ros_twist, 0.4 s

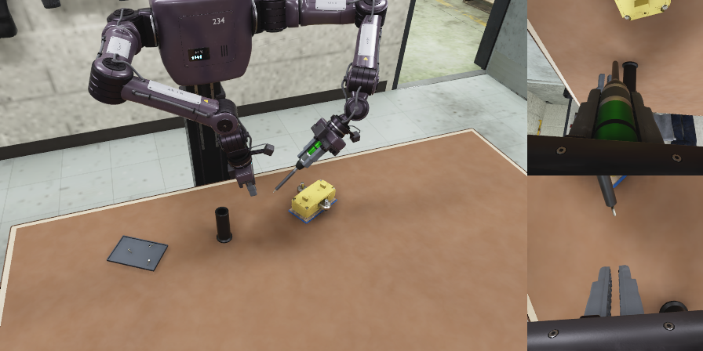R 442 40 864, 1 24 -97, 98 -19 -4, 8. L 459 198 956, -1 -71 -70, 100 0 0, 29. Base. Camera 1359 -214 1736, -72 23 -65, 31 95 -1

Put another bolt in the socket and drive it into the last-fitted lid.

right_twist: {linear: {x: -0.012, y: -0.137, z: -0.004}, angular: {x: -0.06, y: 0.28, z: -1.41}}
right_gripper: {position: 0.009}
left_twist: {linear: {x: 0.054, y: -0.033, z: 0.041}, angular: {x: 1.22, y: -0.01, z: 0.00}}
left_gripper: {position: 0.000}
cmd_vel: {linear: {x: 0.000, y: 0.000}, angular: {z: 0.000}}
